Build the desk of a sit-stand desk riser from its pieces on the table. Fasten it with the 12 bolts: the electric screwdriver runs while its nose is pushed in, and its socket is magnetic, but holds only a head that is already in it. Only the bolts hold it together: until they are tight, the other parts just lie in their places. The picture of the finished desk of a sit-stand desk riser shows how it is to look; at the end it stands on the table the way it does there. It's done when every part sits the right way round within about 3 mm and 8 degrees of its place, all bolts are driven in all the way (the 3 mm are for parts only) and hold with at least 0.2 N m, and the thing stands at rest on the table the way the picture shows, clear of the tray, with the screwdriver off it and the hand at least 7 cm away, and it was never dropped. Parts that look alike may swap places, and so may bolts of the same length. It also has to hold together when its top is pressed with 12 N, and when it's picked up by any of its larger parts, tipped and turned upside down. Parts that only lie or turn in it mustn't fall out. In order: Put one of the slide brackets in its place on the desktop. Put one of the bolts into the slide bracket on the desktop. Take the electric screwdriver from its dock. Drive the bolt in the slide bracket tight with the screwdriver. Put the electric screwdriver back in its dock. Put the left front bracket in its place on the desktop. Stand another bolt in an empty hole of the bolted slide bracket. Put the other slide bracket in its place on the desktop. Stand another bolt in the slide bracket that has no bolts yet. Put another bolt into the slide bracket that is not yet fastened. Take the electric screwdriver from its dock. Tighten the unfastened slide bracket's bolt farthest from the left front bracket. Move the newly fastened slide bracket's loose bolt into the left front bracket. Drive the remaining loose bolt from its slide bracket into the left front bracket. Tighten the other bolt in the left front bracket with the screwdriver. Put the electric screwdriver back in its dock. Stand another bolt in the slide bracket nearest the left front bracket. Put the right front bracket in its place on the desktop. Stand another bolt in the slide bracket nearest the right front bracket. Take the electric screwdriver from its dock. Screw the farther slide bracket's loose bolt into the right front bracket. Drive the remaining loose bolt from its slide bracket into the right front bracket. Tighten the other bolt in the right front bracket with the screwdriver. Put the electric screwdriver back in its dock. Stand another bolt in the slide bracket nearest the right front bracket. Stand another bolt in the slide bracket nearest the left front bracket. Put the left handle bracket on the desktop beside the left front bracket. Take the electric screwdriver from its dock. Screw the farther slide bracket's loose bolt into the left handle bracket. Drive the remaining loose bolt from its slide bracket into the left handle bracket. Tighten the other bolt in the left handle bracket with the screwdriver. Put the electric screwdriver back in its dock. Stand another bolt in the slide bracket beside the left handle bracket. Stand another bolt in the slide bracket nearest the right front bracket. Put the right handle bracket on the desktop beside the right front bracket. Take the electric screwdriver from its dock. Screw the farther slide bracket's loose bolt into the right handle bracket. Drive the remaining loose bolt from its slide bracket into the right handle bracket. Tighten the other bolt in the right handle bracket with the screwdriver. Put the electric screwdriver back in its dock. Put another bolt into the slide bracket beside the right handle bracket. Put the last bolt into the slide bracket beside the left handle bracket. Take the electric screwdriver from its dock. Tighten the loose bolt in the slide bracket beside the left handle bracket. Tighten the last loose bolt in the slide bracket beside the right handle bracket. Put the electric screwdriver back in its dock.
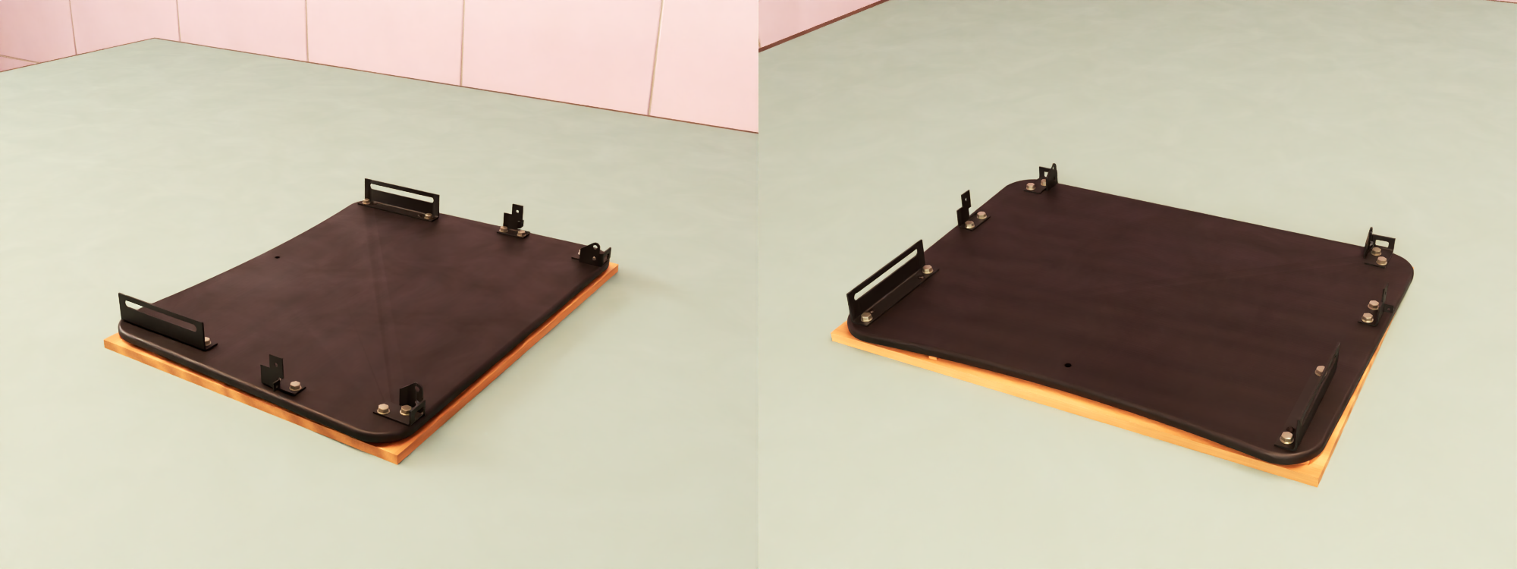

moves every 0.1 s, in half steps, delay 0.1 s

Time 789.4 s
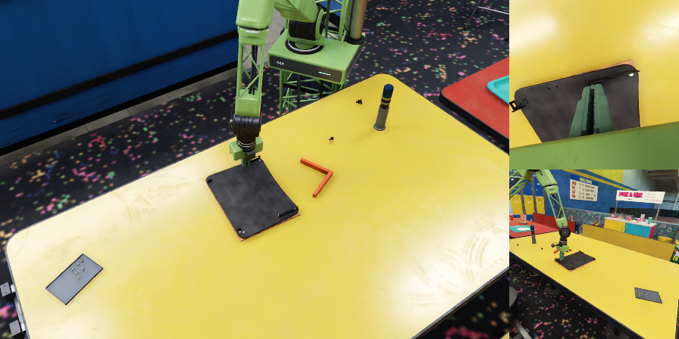C548 R482802525493599514589500545005e501633557

R498508501
hold
hold
R499502498
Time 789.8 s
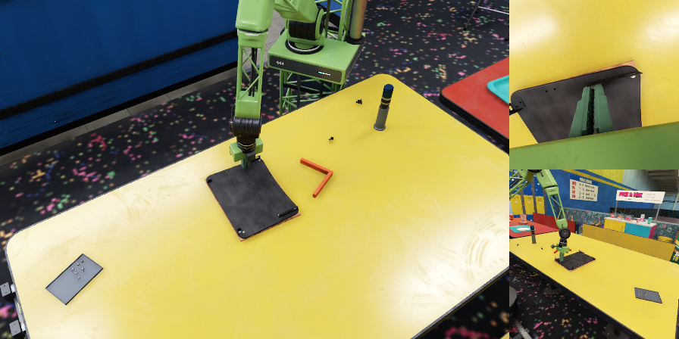C548 R481804525493599514589500545005e500634556

hold
R502500499
R504500498
hold
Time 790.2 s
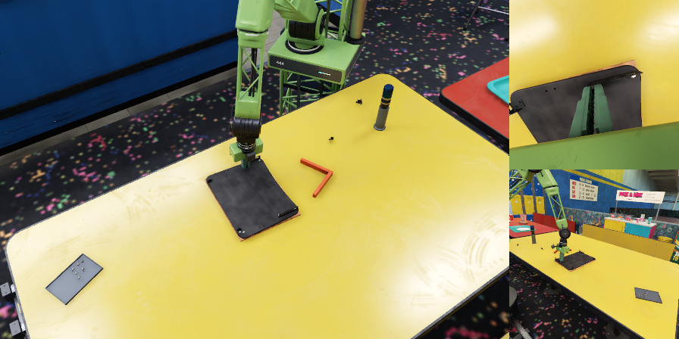C548 R482804525493599514589500545005e500634556

R503500501
R501502502
hold
R498502501
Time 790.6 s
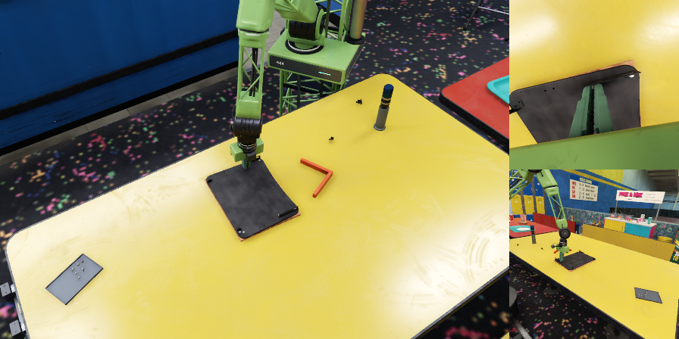C548 R482804525493599514589500545005e501634556

R497504499
R497504499
R500500500
R500502500
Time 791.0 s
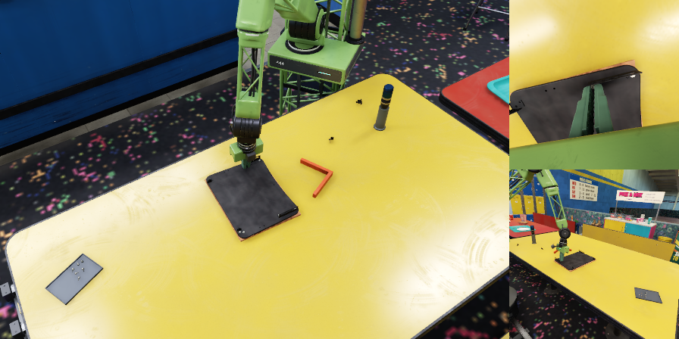C548 R482804525493599514589500545005e500634556

hold
hold
hold
hold
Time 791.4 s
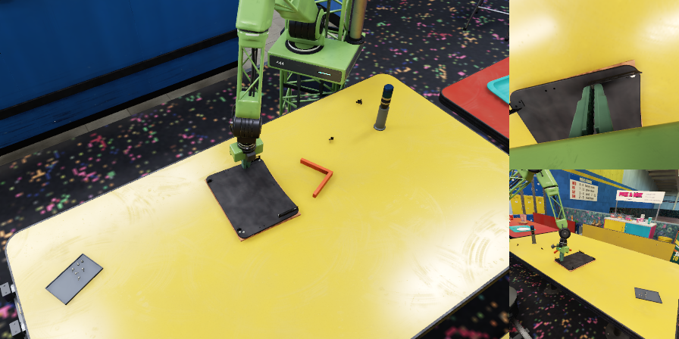C548 R482804525493599514589500545005e500634556

hold
hold
hold
hold
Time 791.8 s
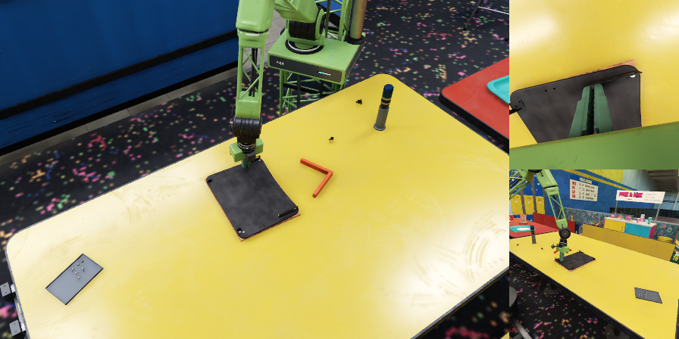C548 R482804525493599514589500545005e500634556

hold
R498500501
hold
R501498502
